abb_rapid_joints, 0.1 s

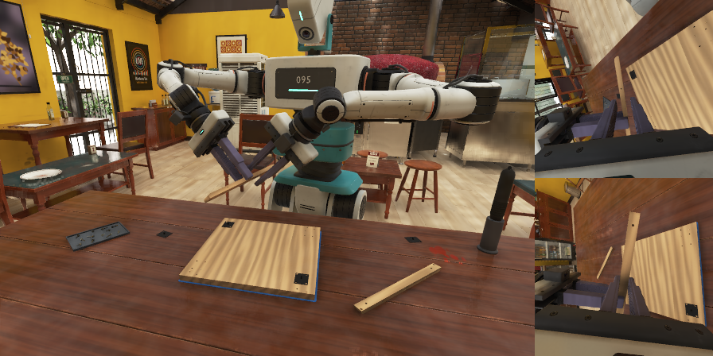R joints 97 40 -106 98 -52 43 39, 476 -8 213, 0 70 -71, 0 -71 -70, 19. L joints 83 44 -88 107 -71 50 -127, 438 2 213, 0 -71 -71, 0 71 -71, 32. Torso joints 368. Base. Camera 1046 389 440, -82 -47 -31, -50 87 1
T_ROB_R: MoveAbsJ [97.5,39.7,-106.4,97.9,-51.9,43.2,39.2], vmax, fine, tool0;
T_ROB_R: g_MoveTo 18.9;
T_ROB_L: MoveAbsJ [82.9,44.3,-88.0,107.2,-70.7,49.8,-126.7], vmax, fine, tool0;
T_ROB_L: g_MoveTo 31.6;
Set_torso [368.4];
Set_base [0.0,0.0,0.0];

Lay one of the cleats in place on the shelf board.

T_ROB_R: MoveAbsJ [96.7,40.2,-106.3,97.9,-52.0,43.2,38.1], vmax, fine, tool0;
T_ROB_R: g_MoveTo 0.4;
T_ROB_L: MoveAbsJ [83.1,45.1,-87.5,107.3,-69.9,50.5,-127.3], vmax, fine, tool0;
Set_base [-0.2,0.0,0.0];
